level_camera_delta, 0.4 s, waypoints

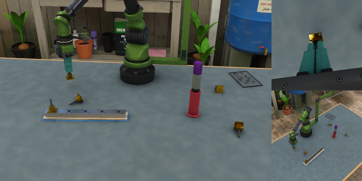R -302 577 1207, 0 100 0, 40 0 -92, 6. Camera 668, 0 50 87, 100 1 0

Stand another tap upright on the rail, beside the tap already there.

R507487451500435499494
